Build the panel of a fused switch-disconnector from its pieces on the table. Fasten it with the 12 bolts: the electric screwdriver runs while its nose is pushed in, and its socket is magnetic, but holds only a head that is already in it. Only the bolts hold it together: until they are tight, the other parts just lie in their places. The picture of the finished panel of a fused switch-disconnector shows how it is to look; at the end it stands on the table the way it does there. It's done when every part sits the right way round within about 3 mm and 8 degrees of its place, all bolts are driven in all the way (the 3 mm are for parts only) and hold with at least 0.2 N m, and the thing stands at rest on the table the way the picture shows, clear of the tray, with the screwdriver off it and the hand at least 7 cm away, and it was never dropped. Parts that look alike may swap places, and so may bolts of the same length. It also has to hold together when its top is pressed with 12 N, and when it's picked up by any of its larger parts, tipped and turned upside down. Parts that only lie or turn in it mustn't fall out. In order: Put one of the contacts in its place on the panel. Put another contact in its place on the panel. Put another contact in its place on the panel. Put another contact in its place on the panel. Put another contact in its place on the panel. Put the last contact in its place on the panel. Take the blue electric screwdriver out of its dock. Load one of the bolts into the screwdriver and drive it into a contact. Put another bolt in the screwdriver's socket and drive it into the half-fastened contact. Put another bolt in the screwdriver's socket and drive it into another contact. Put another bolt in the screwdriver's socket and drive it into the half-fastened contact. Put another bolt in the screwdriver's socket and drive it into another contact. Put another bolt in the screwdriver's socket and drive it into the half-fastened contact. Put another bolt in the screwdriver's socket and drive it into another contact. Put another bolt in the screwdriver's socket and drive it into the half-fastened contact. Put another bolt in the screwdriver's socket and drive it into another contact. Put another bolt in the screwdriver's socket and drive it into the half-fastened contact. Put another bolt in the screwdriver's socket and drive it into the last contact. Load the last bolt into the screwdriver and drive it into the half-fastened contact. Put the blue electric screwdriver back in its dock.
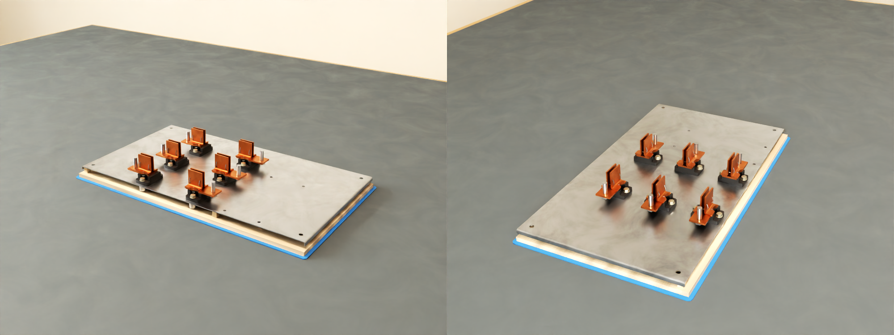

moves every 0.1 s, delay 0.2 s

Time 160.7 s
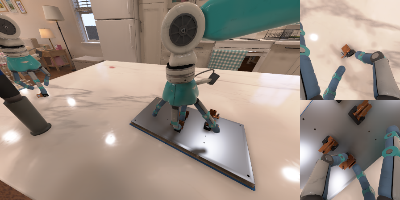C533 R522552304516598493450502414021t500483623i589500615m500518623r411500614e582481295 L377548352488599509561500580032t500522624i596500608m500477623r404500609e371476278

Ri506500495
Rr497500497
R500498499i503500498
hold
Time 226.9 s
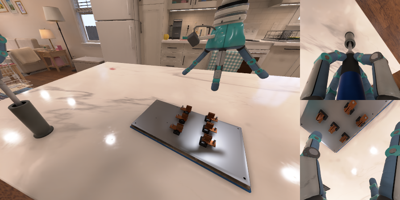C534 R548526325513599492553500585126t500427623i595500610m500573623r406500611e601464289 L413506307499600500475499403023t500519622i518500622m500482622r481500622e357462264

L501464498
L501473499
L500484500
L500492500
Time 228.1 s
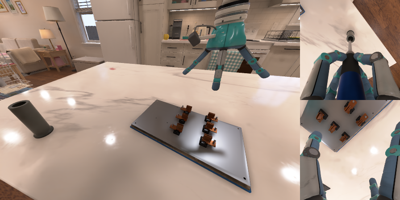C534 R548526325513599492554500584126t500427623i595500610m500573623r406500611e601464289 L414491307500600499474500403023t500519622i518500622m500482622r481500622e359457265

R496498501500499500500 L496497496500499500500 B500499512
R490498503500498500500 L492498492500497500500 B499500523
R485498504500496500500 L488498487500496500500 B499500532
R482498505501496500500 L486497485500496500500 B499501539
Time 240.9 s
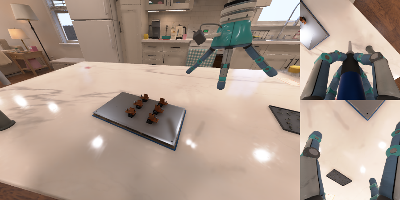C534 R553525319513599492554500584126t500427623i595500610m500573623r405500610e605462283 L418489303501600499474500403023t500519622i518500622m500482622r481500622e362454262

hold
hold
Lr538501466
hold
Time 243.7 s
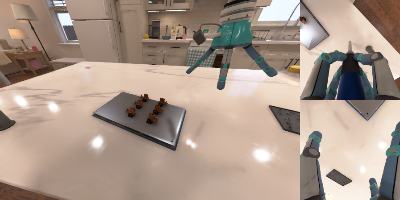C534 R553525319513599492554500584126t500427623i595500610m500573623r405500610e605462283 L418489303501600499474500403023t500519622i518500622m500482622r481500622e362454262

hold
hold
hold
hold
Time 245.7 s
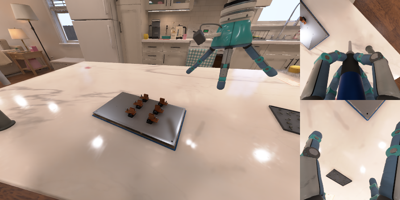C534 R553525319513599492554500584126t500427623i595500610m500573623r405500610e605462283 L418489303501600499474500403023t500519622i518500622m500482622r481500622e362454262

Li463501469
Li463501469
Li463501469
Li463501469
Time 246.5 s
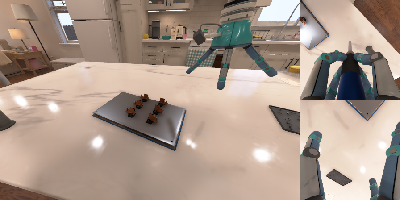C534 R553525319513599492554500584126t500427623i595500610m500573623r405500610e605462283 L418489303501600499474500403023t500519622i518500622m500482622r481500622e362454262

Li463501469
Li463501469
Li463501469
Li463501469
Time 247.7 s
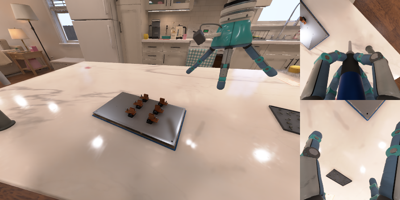C534 R553525319513599492554500584126t500427623i595500610m500573623r405500610e605462283 L418489303501600499474500403023t500519622i518500622m500482622r481500622e362454262

R502498499t500506500i501500499m500494500r499500499 Li463501469
R506500498t500512500m500488500 Li463501469
R512502498t500511500m500488500 Li463501469
R522506498500499500500t500509499m500489499 Li463501469
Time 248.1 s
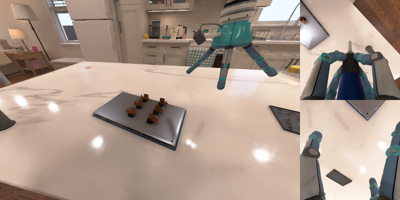C534 R554525319513599492554500584124t500431624i595500610m500569624r405500610e606462283 L418489303501600499474500403023t500519622i518500622m500482622r481500622e362454262

R532509498500498501500t500507500m500489500 Li463501469
R540512497500495502500t500505500m500489500 Li463501469
R544512496501490502500t500505500m500488500 Li463501469
R545513496501486503500t500506500m500488498 Li463501469m499537468
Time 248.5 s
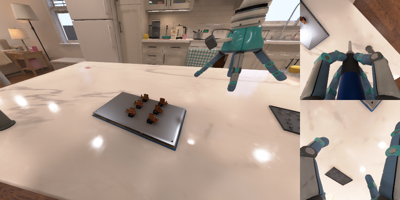C534 R565528319512599492552501585097t500443623i595500610m500554623r405500610e615464277 L419489303501600499474500403023t500519622i518500622m500482622r481500622e362454262

R544513496501484504500t500508500m500488495 Li463501469m499537468
R543512497501483504500t500508500m500488491e524500476 Li463501469m499537468
R542512497501483503500t500508499m500488490 Li463501469m499537468
R541512496501483503500t500508497m500489493 Li463501469m499537468
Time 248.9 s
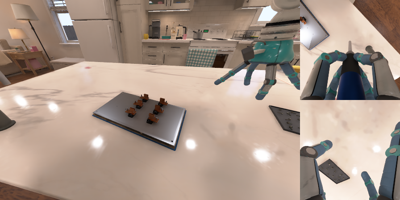C534 R584535318509600495533501594074t500451623i595500610m500539620r405500610e627465266 L419489303501600499474500403023t500519622i518500622m500482622r481500622e362454262

R542513496501483503500t500509494m500489496 Li463501469m499537468
R543513497502484503500t500510492m500490499 Li463501469m499537468
R542513498502487503500t500512491m500487500 Li463501469m499537468
R542514497501492502500t500510494m500489500 Li463501469m499537468
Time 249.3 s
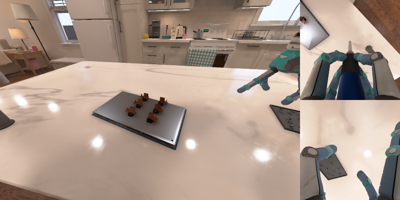C534 R602540316505600499509501600050t500462619i595500610m500526612r405500610e635466257 L419488303501600499474500403023t500519622i518500622m500482622r481500622e362454262

R540515497500495500500t500508496m500494499 Li463501469m499537468
R531514497t500506499m500496499e503503494 Li463501469m499537468
R520512498t500505499 Li463501469m499537468
R510509499t500506500m500498500 Li463501469m499537468
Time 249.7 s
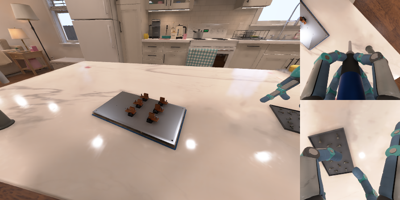C534 R621548315503600500497500600026t500475611i595500610m500515611r405500610e638468251 L419488303501600499474499403023t500519622i518500622m500482622r481500622e362453262

R503507498t500506500 Li463501469m499537468
Rt500505500 Li463501469m499537468
R500499499t500505500 Li463501469m499537468
Rt500505500 Li463501469m499537468
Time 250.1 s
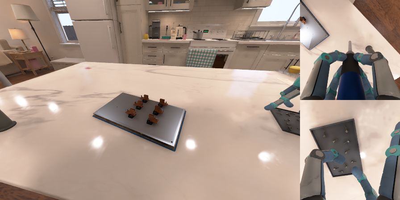C534 R621556318503600500497500600018t500482611i595500610m500513611r405500610e635474254 L416493306501600499474500403023t500519622i518500622m500482622r481500622e359457264

R500498500t500501499m500497498 Li463501469m499537468
Rt500502498i499500501m500494497r501500501 Li463501469m499537468
Rt500501500i502500498m500501500r498500498 Li463501469m499537468
Rm500502501 Li463501469m499537468
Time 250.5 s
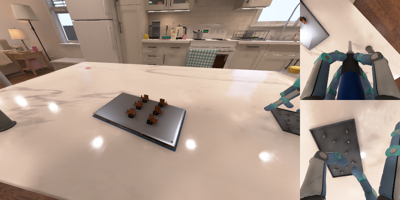C534 R621556318503600500497500600012t500486611i595500610m500512610r405500610e635474254 L416493306501600499474500403023t500519622i518500622m500482622r481500622e359457264

Li463501469m499537468
Li463501469m499537468
Li463501469m499537468
Li463501469m499537468
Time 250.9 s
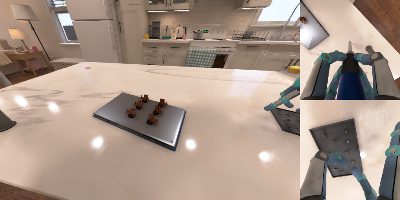C534 R620556318503600500497500600012t500487611i595500610m500512611r405500610e635474254 L416493305501600499474500403023t500519622i518500622m500482622r481500622e359457264

Li463501469m499537468
Li463501469m499537468
Li463501469r538501465
Li463501469r538501465
Li463501469r538501465
Li463501469r538501465
Li463501469r538501465
Li463501469r538501465
Li463501469r538501465
Li463501469r538501465
Li463501469r538501465
Li463501469r538501465
Li463501469r538501465
Li463501469r538501465
Li463501469r538501465
Li463501469r538501465
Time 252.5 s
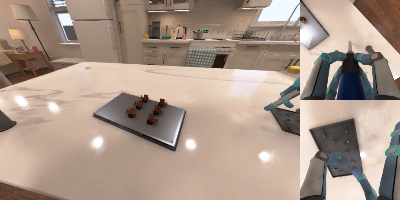C534 R621556318503600500497500600012t500487611i595500610m500512611r405500610e635474254 L416493305501600499474500403023t500519622i518500622m500482622r481500622e359457264

Li463501469r538501465
Li463501469r538501465
Li463501469r538501465
Li463501469r538501465
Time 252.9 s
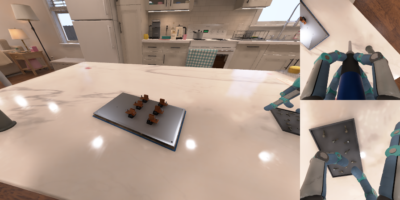C534 R621556318503600500497500600012t500487611i595500610m500512611r405500610e635474254 L416493305501600499474500403023t500519622i518500622m500482622r481500622e359457264

Li463501469r538501465
Li463501469r538501465
Li463501469r538501465
Li463501469r538501465
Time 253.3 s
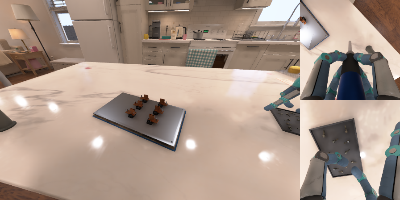C534 R620556318503600500497500600012t500487611i595500610m500512611r405500610e635474254 L416493305501600499474500403023t500519622i518500622m500482622r481500622e359457264

Li463501469r538501465
Li463501469r538501465
Li463501469r538501465
Li463501469r538501465
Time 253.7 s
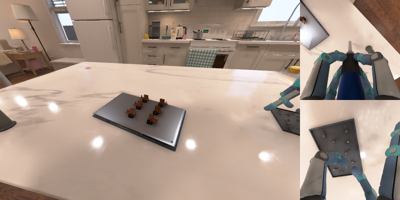C534 R620556318503600500497500600012t500487611i595500610m500512611r405500610e635474254 L416493305501600499474500403023t500519622i518500622m500482622r481500622e359457264

Li463501469r538501465
R500499499 Li463501469m499537467r538501465
R500503498500502501500 Li463501469m499537467r538501465
R500509496501504502500 Li463501469m499537468r538501465
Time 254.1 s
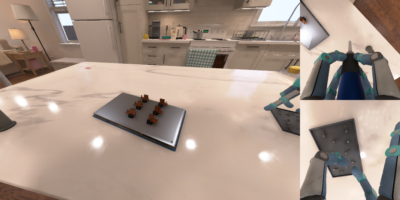C534 R621556318503600500497500600012t500487611i595500610m500512611r405500610e635474254 L416493305501600499474500403023t500519622i518500622m500482622r481500622e359457264

R500514495501505502500 Li463501469m499537468r538501465
R500517495500505501500 Li463501469m499537468r538501465
R499516496500504501500 Li463501469m499537467r538501465
R499513497 Li463501469m499537467r538501465
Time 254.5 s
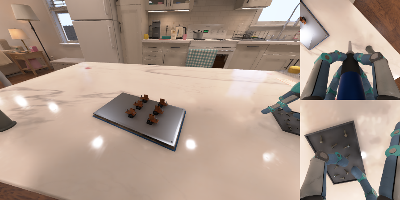C534 R620563316501600500505500600012t500487611i595500610m500512611r405500610e635477253 L416493305501600499474500403023t500519622i518500622m500482622r481500622e359457264

R500507498 Li463501469r538501465
R500503499 Li463501469m499537468r538501465
Li463501469m499537468r538501465
R500499500 Li463501469m499537467r538501465
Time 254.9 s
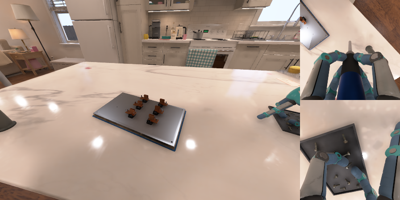C534 R620567316500600500506500600012t500487611i595500610m500512611r405500610e635479253 L416493305501600499474500403023t500519622i518500622m500482622r481500622e359457264

Li463501469m499537467r538501465
R500499499 Li463501469m499537467r538501465
Li463501469m499537468r538501465
Li463501469m499537468r538501465
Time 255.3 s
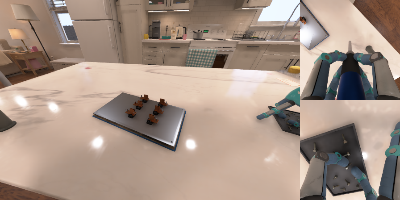C534 R620567316500600500506500600012t500487611i595500610m500512611r405500610e635479254 L416493305501600499474500403023t500519622i518500622m500482621r481500622e359457264

Li463501469m499537467r538501465
Li463501469m499537467r538501465
Li463501469m499537467r538501465
Li463501469m499537468r538501465
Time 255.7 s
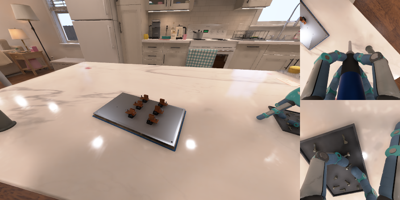C534 R620567316500600500506500600012t500487611i595500610m500512611r405500610e635479254 L416493305501600499474500403023t500519622i518500622m500482621r481500622e359457264

Li463501469m499537468r538501465
Li463501469m499537468r538501465
Li463501469r538501465
R500499499 Li463501469r538501465
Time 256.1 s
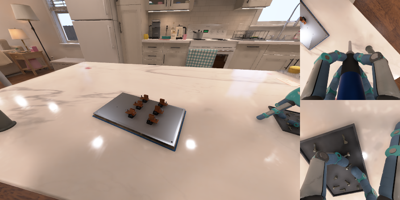C534 R620567316500600500506500600012t500487611i595500610m500512611r405500610e635479254 L416493305501600499474500403023t500519622i518500622m500482622r481500622e359457264

R500501499 Li463501469r538501465
R500502500 Li463501469r538501465
R500502500t500502501m500498501 Li463501469r538501465
R500502499t500504501m500496501 Li463501469r538501465
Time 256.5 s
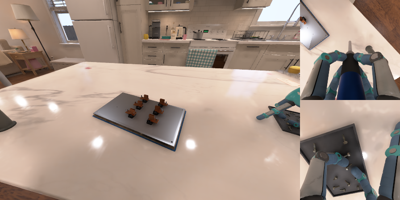C534 R620567316500600501506499600011t500487610i595500610m500512610r405500610e634480254 L416493305501600499474500403023t500519622i518500622m500482622r481500622e359457264

Li463501469r538501465
Rt500504501m500496501 Li463501469r538501465
Rt500504501m500496501 Li463501469r538501465
Rm500496501 Li463501469r538501465
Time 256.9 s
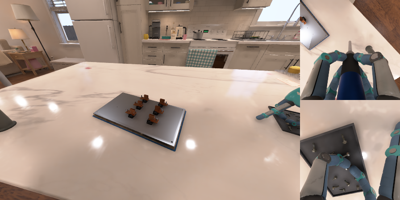C534 R620568316500600501506499600000t500493610i595500610m500507610r405500610e635480254 L416493305501600499474500403023t500519622i518500622m500482622r481500622e359457264

Rt500499501m500500501 Li463501469r538501465
Rt500501499i501500499m500497498r499500499 Li463501469r538501465
Rt500502498i499500501m500496497r501500501 Li463501469r538501465
Ri497500502r503500502e502514495 Li463501469r538501465
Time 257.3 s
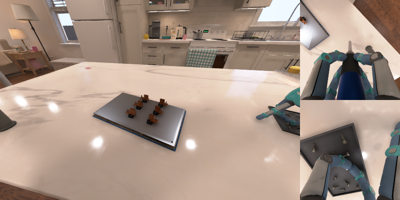C534 R620568316500600501506499600000t500494610i594500610m500506610r406500610e635480254 L416493306501600499474500403023t500519622i518500622m500482622r481500622e359457265

Ri497500502r503500502 Li463501469r538501465
R500502498i497500502r503500502 Li463501469r538501465
Rt500503499i495500504m500495498r505500504 Li463501469r538501465
Ri494500504m500494497r505500504 Li463501469r538501465
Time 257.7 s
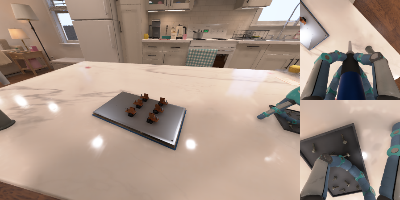C534 R623563314500600501506499600000t500494610i591500613m500506610r409500613e638479250 L419489303501600499474500403023t500519622i518500622m500482622r481500622e362454262

Rt500504498m500493496r506500504 Li463501469r538501465
Ri494500504m500493495 Li463501469r538501465
Rr506500504 Li463501469r538501465
R500503498 Li463501469r538501465
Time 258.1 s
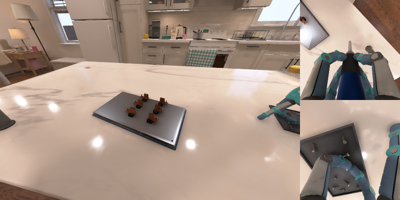C534 R623563314500600501506499600000t500494610i589500614m500506610r411500614e638479250 L418489303501600499474500403023t500519622i518500622m500482622r481500622e362454262

Li463501469r538501465
R500504498i494500504 Li463501469r538501465
Li463501469r538501465
Li463501469r538501465
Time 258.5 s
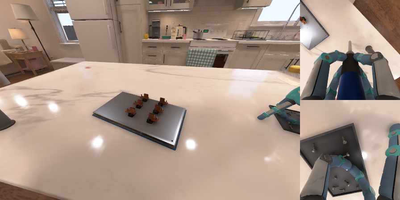C534 R623563314500600501506499600000t500494610i589500615m500506610r411500614e638479250 L418489303501600499474500403023t500519622i518500622m500482622r481500622e362454262

R500503498 Li463501469r538501465
R500502498 Li463501469r538501465
R500499498 Li463501469r538501465
R500497498t500505497 Li463501469r538501465
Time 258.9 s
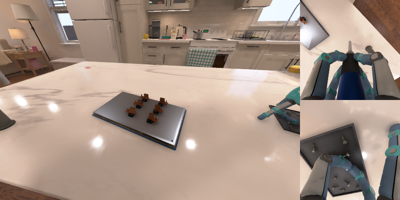C534 R623563314500600501506499600000t500494610i588500615m500506610r411500614e638479250 L419489303501600499474500403023t500519622i518500622m500482622r481500622e362454262

R500495498r506500504 Li463501469r538501465
R500495499t500504497i494500503r506500504 Lt500474484i463501469r538501465
R500495500i494500503r506500503 Li463501469r538501465
Ri495500503 Li463501469r538501465
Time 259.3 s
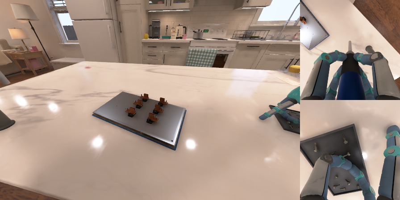C534 R623562313500600500506500600000t500495610i583500618m500506610r415500617e638478249 L418489303501600499474500403023t500519622i518500622m500482622r481500622e362454262

Ri494500503r504500502 Li463501469r538501465
Rr506500503 Li463501469r538501465
Ri497500501 Li463501469r538501465
R500498500500500500500i497500501 Li463501469r538501465
